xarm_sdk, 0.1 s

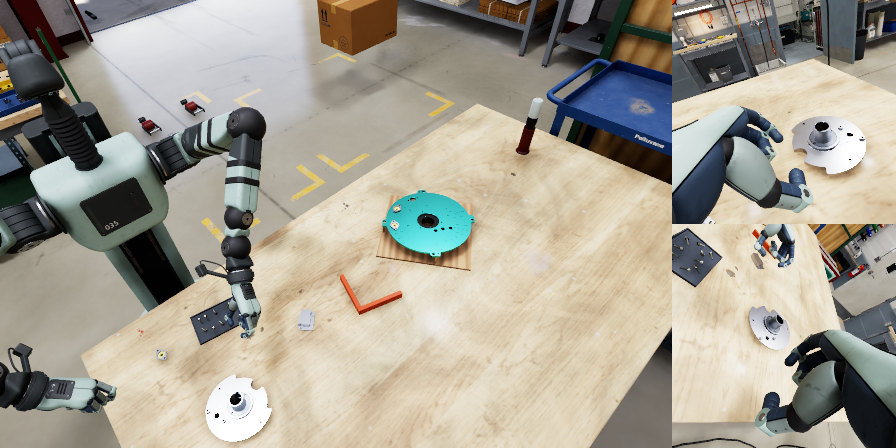R 550 -238 177, 0 0 -100, 51 86 0, 22, tips 13 15 90, 14 64 92, 5 37 62, -8 34 55. L 569 60 121, 13 -59 -80, -99 -9 -10, 23, tips 13 -15 91, 13 -63 91, 5 -37 62, -9 -34 55. Base. Camera 1134 -32 983, -56 41 -72, 64 76 -7
right.set_servo_cartesian([550.2, -237.5, 176.7, 179.9, 0.1, 149.2])
right.set_gripper_position(237)
right.move_thumb(13.3, 15.2, 90.1)
right.move_index(13.7, 63.8, 91.7)
right.move_middle(5.1, 36.7, 62.0)
right.move_ring(-8.2, 33.9, 55.5)
left.set_servo_cartesian([569.1, 59.7, 120.5, -173.1, -36.6, -88.8])
left.set_gripper_position(239)
left.move_thumb(13.4, -14.7, 90.6)
left.move_index(13.4, -63.4, 91.5)
left.move_middle(5.3, -36.5, 62.4)
left.move_ring(-8.7, -34.2, 55.1)
base.move(0.0, 0.0, 0.0)

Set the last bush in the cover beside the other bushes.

right.set_servo_cartesian([550.2, -237.6, 176.6, 179.9, 0.0, 149.2])
right.set_gripper_position(238)
right.move_thumb(13.5, 14.3, 90.9)
right.move_index(13.2, 63.0, 91.7)
right.move_middle(5.1, 36.7, 61.4)
right.move_ring(-8.2, 33.4, 54.7)
left.set_servo_cartesian([565.0, 43.7, 116.9, -168.7, -32.0, -97.7])
left.set_gripper_position(238)
left.move_thumb(13.5, -15.2, 91.1)
left.move_index(13.3, -63.5, 91.4)
left.move_middle(5.3, -36.6, 62.5)
left.move_ring(-8.8, -34.3, 54.5)
